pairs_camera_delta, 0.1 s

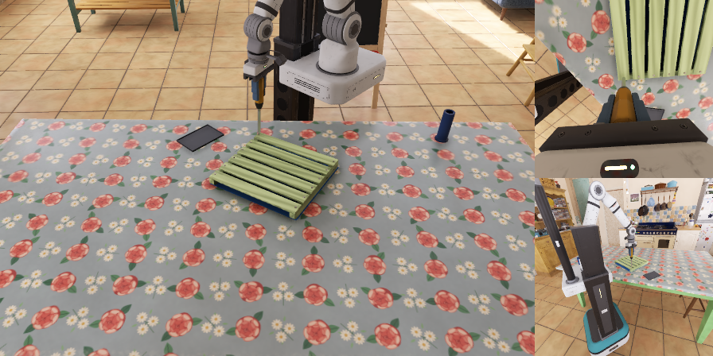R -28 -278 1448, 0 77 64, -52 54 -66, 29. Base. Camera 1672, 0 -77 -64

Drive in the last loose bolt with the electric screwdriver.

position x=+1 y=+0 z=+0 rotation rx=+0.2 ry=+0.0 rz=+0.0 grip=-20 | base forward=+0 left=+0 turn_left=+0.0
